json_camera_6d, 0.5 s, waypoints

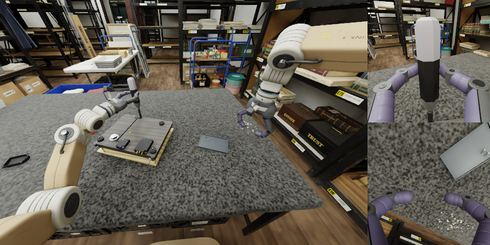R 266 35 498, -2 78 63, -57 -53 63, 44, tips 0 -31 130, 0 30 131. L -252 -146 612, 36 -59 72, 93 21 -29, 25, tips 0 21 145, 0 -20 146. Base. Head -4 39. Camera 1254, 0 -77 -63
{"right": {"position": [0.266, 0.035, 0.498], "rotation": [-0.822, 0.344, -0.454, -0.569, -0.526, 0.632], "gripper": 0.044, "thumb": [0.000, -0.031, 0.130], "index": [0.000, 0.030, 0.131]}, "left": {"position": [-0.252, -0.146, 0.612], "rotation": [-0.025, -0.778, -0.628, 0.933, 0.207, -0.295], "gripper": 0.025, "thumb": [0.000, 0.021, 0.145], "index": [0.000, -0.020, 0.146]}, "base": [0.000, 0.000, 0.000], "head": [-0.076, 0.682]}

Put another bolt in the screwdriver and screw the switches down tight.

{"right": {"position": [0.266, 0.035, 0.499], "rotation": [-0.822, 0.344, -0.454, -0.569, -0.526, 0.632], "gripper": 0.044, "thumb": [0.000, -0.031, 0.130], "index": [0.000, 0.030, 0.131]}, "left": {"position": [-0.252, -0.143, 0.615], "rotation": [-0.025, -0.782, -0.623, 0.933, 0.206, -0.296], "gripper": 0.010, "thumb": [0.000, -0.008, 0.131], "index": [0.000, 0.024, 0.120]}, "base": [0.000, 0.000, 0.000], "head": [-0.079, 0.683]}
